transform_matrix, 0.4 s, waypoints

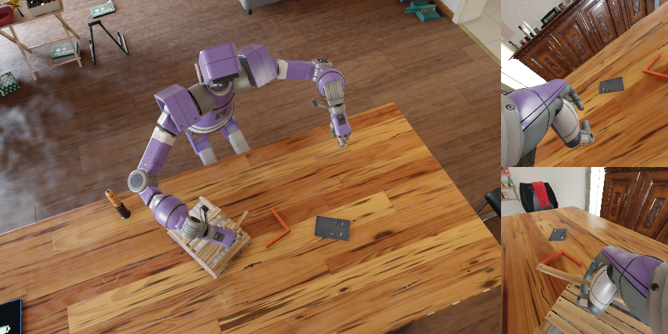R 502 -252 870, -26 44 -86, 91 40 -7, 3, tips 18 33 106, 18 58 108, 6 45 63, -10 43 56. L 482 300 1023, 0 0 -100, -97 26 0, 13, tips 17 -27 106, 18 -67 108, 7 -44 74, -10 -40 66. Base. Camera 1140 -474 2397, -47 25 -84, 57 82 -7
right matrix: -0.316 0.912 -0.262 0.502 0.800 0.405 0.443 -0.252 0.510 -0.069 -0.857 0.870; gripper: 0.003; thumb: 0.018 0.033 0.106; index: 0.018 0.058 0.108; middle: 0.006 0.045 0.063; ring: -0.010 0.043 0.056
left matrix: -0.260 -0.966 0.003 0.482 -0.966 0.260 0.004 0.300 -0.005 -0.001 -1.000 1.023; gripper: 0.013; thumb: 0.017 -0.027 0.106; index: 0.018 -0.067 0.108; middle: 0.007 -0.044 0.074; ring: -0.010 -0.040 0.066
base: 0.000 0.000 0.000

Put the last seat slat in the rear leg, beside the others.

right matrix: -0.160 0.966 -0.202 0.527 0.842 0.240 0.482 -0.308 0.514 -0.093 -0.853 0.862; gripper: 0.000; thumb: 0.018 0.038 0.103; index: 0.020 0.050 0.104; middle: 0.006 0.044 0.063; ring: -0.010 0.042 0.056
left matrix: -0.259 -0.966 0.002 0.482 -0.966 0.259 0.005 0.300 -0.005 -0.001 -1.000 1.022; thumb: 0.017 -0.028 0.106; index: 0.017 -0.067 0.108; middle: 0.007 -0.044 0.075
